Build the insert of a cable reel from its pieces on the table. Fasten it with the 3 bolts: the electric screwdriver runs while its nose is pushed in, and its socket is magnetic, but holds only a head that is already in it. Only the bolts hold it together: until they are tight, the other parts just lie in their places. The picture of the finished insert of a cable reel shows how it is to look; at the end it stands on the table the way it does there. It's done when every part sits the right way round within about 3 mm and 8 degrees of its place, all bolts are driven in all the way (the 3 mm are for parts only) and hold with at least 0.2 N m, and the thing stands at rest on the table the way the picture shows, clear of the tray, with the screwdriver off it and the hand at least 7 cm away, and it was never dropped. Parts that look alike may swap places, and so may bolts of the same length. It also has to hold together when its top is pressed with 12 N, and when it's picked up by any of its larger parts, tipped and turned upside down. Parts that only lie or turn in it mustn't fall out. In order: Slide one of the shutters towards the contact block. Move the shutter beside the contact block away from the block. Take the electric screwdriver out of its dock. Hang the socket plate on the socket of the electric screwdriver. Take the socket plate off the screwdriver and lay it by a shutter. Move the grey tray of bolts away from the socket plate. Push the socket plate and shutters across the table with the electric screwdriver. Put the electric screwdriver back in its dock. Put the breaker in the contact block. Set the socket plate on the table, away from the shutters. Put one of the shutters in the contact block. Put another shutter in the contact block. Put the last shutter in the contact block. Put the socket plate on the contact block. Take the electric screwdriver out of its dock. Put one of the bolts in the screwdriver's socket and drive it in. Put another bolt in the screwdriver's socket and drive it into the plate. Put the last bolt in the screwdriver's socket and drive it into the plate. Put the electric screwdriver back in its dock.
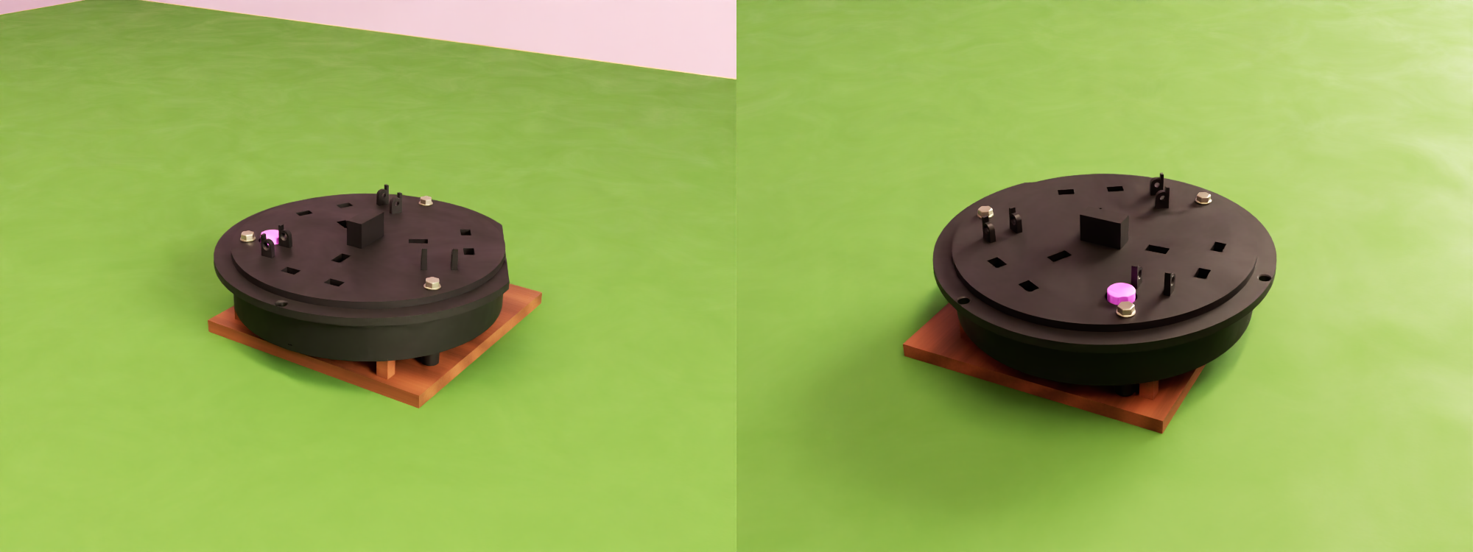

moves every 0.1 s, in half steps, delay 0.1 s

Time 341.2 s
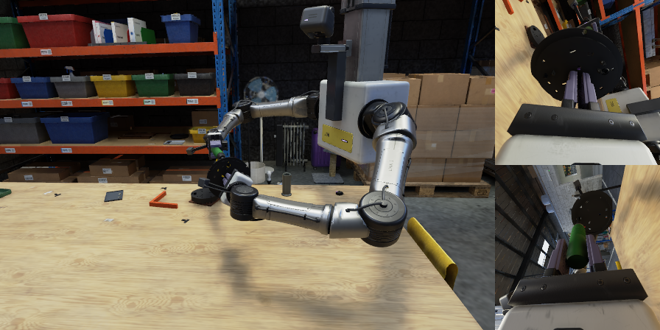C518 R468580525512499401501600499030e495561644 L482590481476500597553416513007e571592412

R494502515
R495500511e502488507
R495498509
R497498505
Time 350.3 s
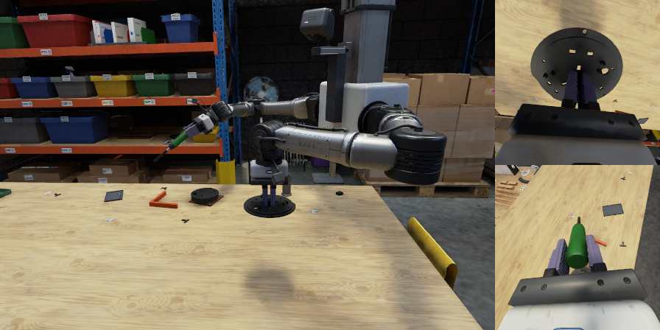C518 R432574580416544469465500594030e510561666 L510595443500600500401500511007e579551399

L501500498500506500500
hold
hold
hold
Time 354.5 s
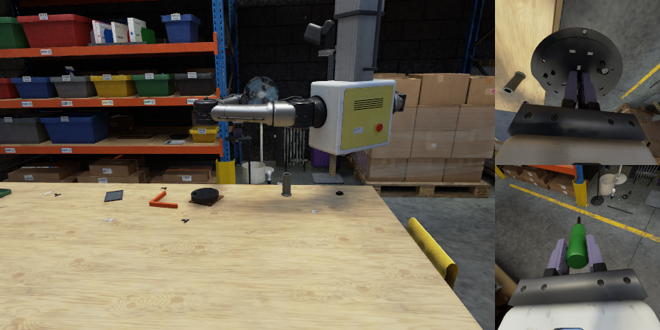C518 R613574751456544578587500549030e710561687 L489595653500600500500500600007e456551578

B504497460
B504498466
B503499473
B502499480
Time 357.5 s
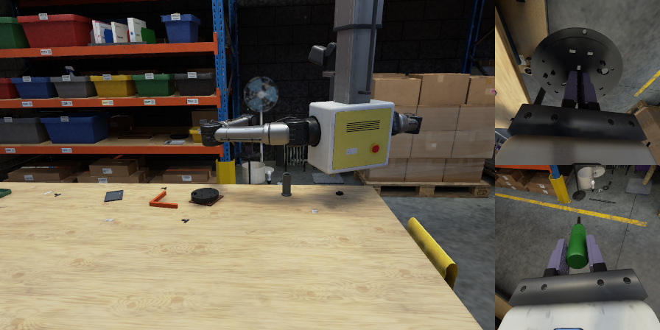C518 R636607751467544583593501537030e723594674 L500627669500600500513500599007e458585599

R499544502e504548507 L501546502e499546502
R499532502e504536509 L499534502
R500520500e504524507 L500522500
R500508500 Le498506499
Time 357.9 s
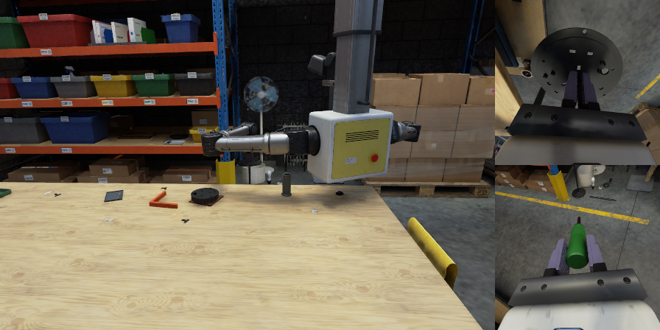C518 R635615751467544583593501537030e723602674 L500636669500600500513500599007e458594599

hold
hold
hold
hold
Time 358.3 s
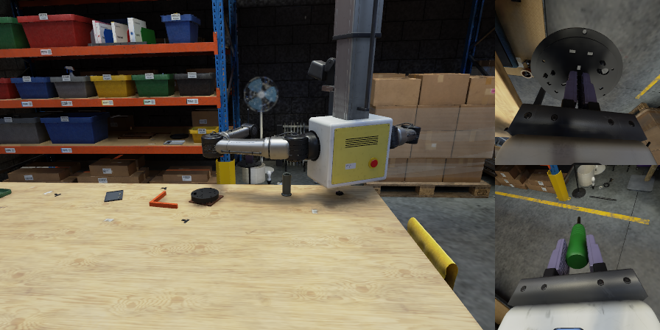C518 R635616751466544583593501537030e723603674 L500637669500600500513500599007e458593599

hold
hold
R500498500
Re499508502 Le500508500
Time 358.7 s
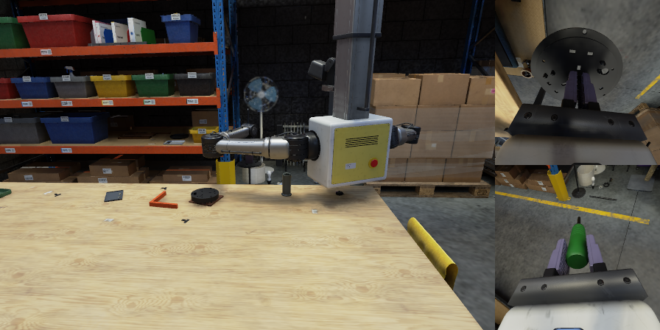C518 R635616751466544583593501537030e723603674 L500637669500600500513500599007e458593599

hold
Re499516502 Le500516500
hold
hold
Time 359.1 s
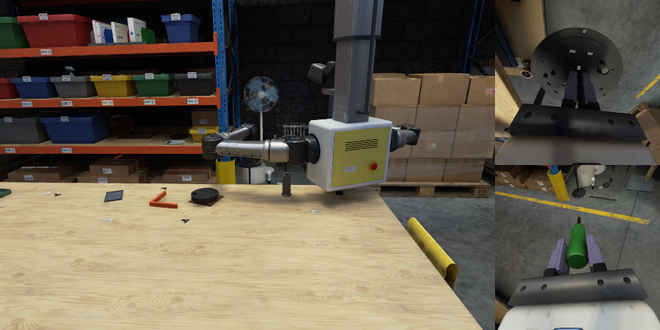C518 R635616751467545583593501537030e723606675 L500637669500600500513500599007e458595600

hold
hold
hold
hold
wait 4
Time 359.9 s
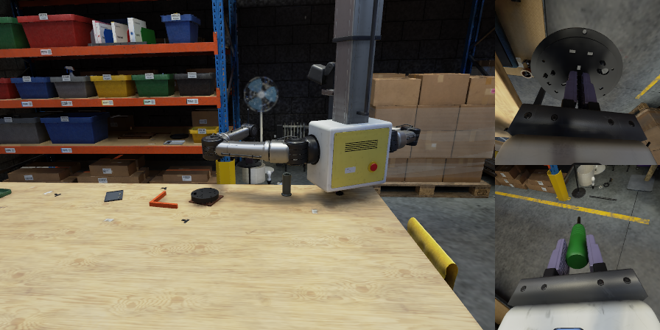C518 R635616751467544583593501537030e723606675 L500637669500600500513500599007e458595600

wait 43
L498500499
L490500497
L481500493
L465500482
L449500474
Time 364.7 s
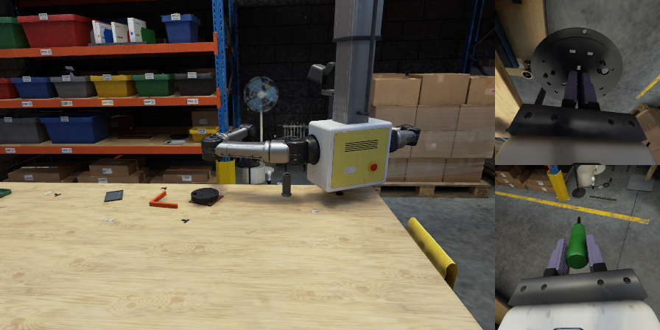C518 R635616751467544583593501537030e723606675 L496637667500600500513500599007e457595596

L432502467
L421502462
L417502463
L416502465
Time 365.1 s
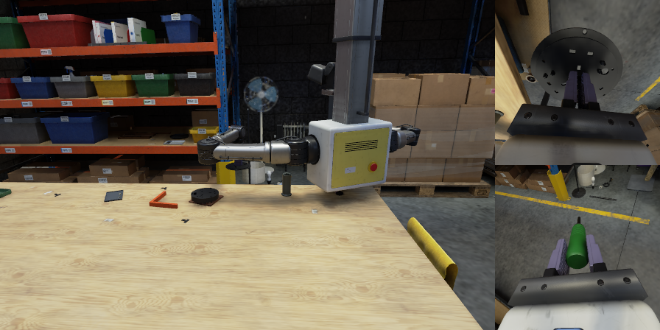C518 R635616751466544583593501537030e723606675 L480638660500600500513500599007e454596583

L417500463
L415500461
L415500461
L417502463
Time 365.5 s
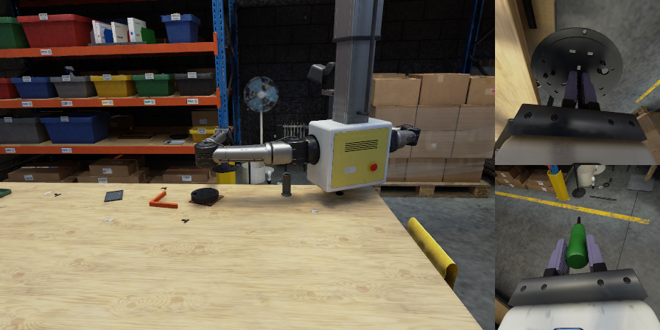C518 R635616751466544583593501537030e723606675 L462638652500600500513500599007e454596571

L417502463500498500500
L417504463
L417504461
L419504462
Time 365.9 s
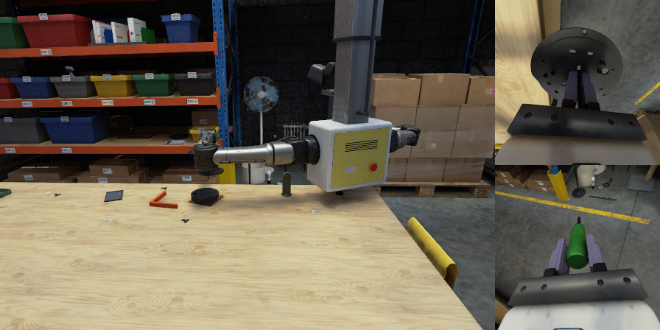C518 R635616751467544583593501537030e723606675 L444639644500600500512500599007e454596563

L415504461
L413504462
L413504462
L417502463
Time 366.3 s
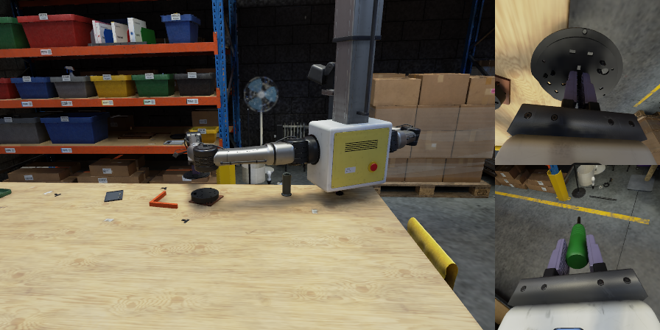C518 R635616751467544583593501537030e723606675 L426640635501600500512500599007e454596559

L418500466
L418500466
L418500466
L418500466
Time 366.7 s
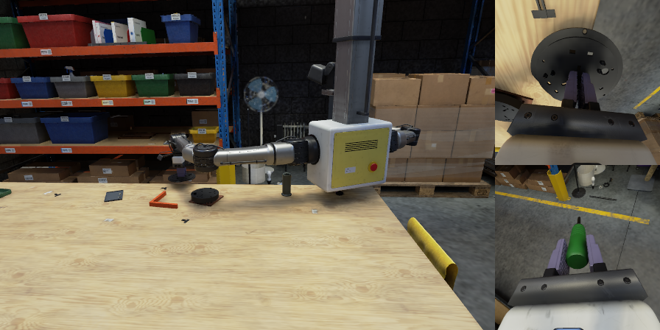C518 R635616751467544583593501537030e723606675 L408640627500600500512500599007e454596560

L433500474499498502500e499494520
Re500504500 L447500480
L457500482e499496518
Re500506500 L459502483
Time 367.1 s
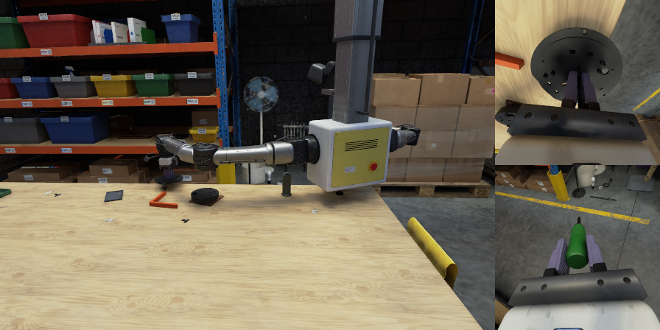C518 R635617751467545583593501537030e723606675 L396640622500600500511500599007e454596565

L461500483e499494520
L464508486
L467502485
L467508485
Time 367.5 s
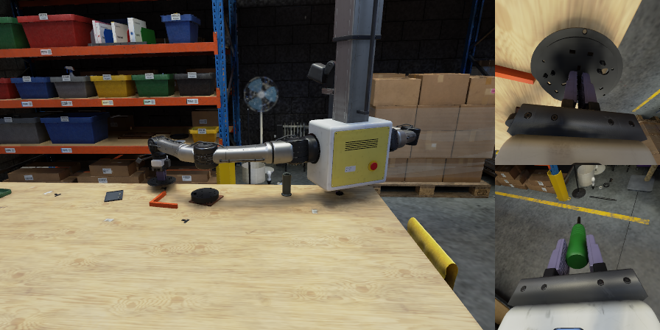C518 R635616751467544583593501537030e723605674 L388641619500600500511500599007e454596570

L469510485
L470518488
L479522494
L490522499
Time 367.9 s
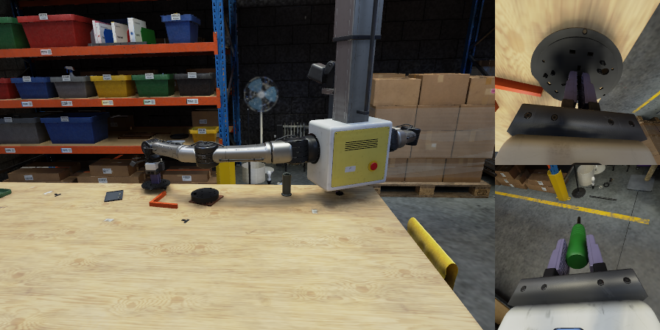C518 R635616751467544583593501537030e723605675 L382644616500600500511500599007e454597577

L498516501
L502510501
L502504501
hold
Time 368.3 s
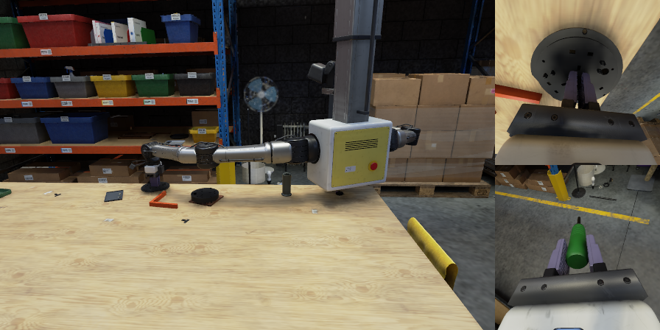C518 R635616751467544583593501537030e723605675 L382647616500600500511500599007e454598577

hold
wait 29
L500502500
hold
L498502499
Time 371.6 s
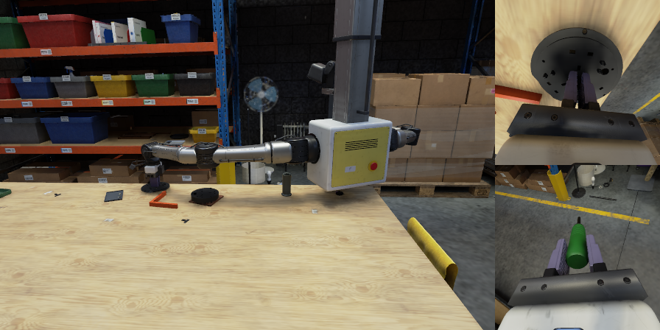C518 R635616751467544583593501537030e723605675 L382647616500600500511500599007e454598577

L498502501
L499504502
L499506502
L500506500
